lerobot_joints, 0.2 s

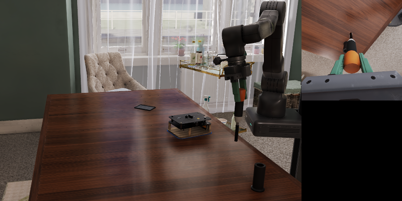R joints -66 42 50 12 85 -76, 331 563 1070, -17 14 -98, -63 -78 0, 38. Torso joints 435. Base. Camera 564 1811 1403, 8 -96 -27, -100 -8 1
{"j1.pos": -65.7, "j2.pos": 42.3, "j3.pos": 49.9, "j4.pos": 12.3, "j5.pos": 84.7, "j6.pos": -76.4, "grip.pos": 34, "t1.pos": 434.6, "forward.pos": 0.0, "left.pos": 0.0, "turn_left.pos": 0.0}

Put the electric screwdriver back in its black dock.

{"j1.pos": -69.2, "j2.pos": 46.0, "j3.pos": 44.0, "j4.pos": 12.1, "j5.pos": 85.9, "j6.pos": -72.5, "grip.pos": 25, "t1.pos": 434.7, "forward.pos": 0.0, "left.pos": -0.1, "turn_left.pos": 0.0}
